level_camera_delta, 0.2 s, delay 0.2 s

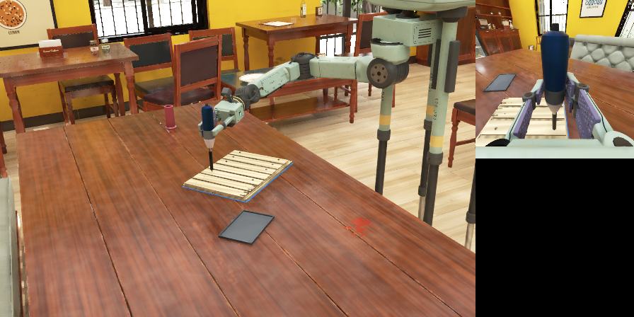R -116 529 1493, -51 20 -83, -85 -1 52, 37. Base. Camera 690, -2 39 92, 100 5 0

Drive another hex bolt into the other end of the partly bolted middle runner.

R501500500500500500483
